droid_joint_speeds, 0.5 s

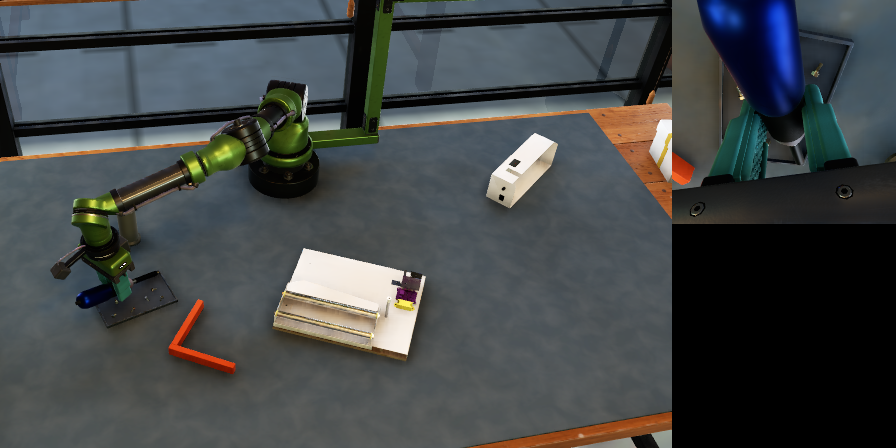R joints 22 69 -63 62 23 102 124, 348 -399 46, -9 10 -99, -76 -64 0, 29. Camera 1477 -307 1243, -70 21 -68, 23 97 7

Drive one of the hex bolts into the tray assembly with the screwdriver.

[0.18, 0.07, 0.02, -0.35, -0.08, 0.17, 0.03, 1.00]
